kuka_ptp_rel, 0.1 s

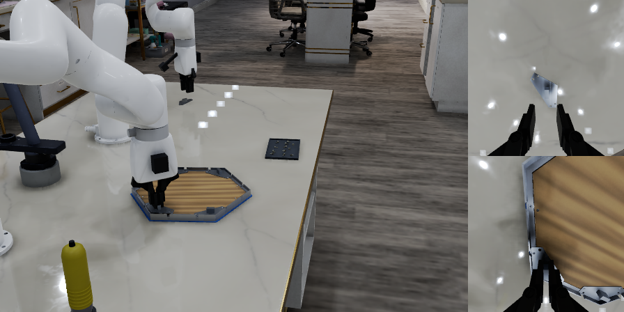R joints 129 -35 -98 143 -53 46 -56, 375 -115 48, 0 0 -100, 77 63 0, 7. L joints -29 11 -45 137 14 36 141, 174 740 66, 0 0 -100, -71 70 0, 32. Camera 814 -1153 620, -22 89 -39, 97 23 -2

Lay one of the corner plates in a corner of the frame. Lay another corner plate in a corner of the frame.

R: PTP_REL {A1 -0.23, A2 0.04, A3 0.02, A4 0.25, A5 -0.13, A6 -0.16, A7 0.02}
R: GRIP(0.0)
L: PTP_REL {A1 -0.60, A2 1.02, A3 0.75, A4 0.64, A5 1.55, A6 -1.69, A7 -1.30}
